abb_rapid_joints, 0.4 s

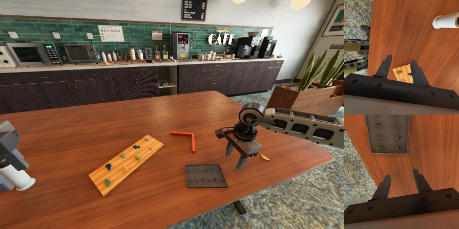R joints 79 69 -86 111 -96 86 -53, 401 -316 57, 0 0 -100, 100 8 0, 54. L joints 81 73 -63 116 -84 107 -37, 369 329 180, 0 0 -100, 98 18 0, 46. Torso joints 316. Base. Head -10 31. Camera 129 -16 453, 85 -15 -51, -18 -98 0
T_ROB_R: MoveAbsJ [79.5,69.1,-86.0,110.9,-95.6,85.9,-52.7], vmax, fine, tool0;
T_ROB_R: g_MoveTo 53.9;
T_ROB_L: MoveAbsJ [80.8,73.0,-63.4,115.7,-84.5,107.2,-36.9], vmax, fine, tool0;
T_ROB_L: g_MoveTo 45.8;
Set_torso [315.8];
Set_base [0.0,0.0,0.0];
Set_head [-10.4,30.5];

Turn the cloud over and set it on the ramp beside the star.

T_ROB_R: MoveAbsJ [77.9,75.5,-84.8,100.5,-94.3,84.2,-78.9], vmax, fine, tool0;
Set_base [0.1,0.1,0.0];
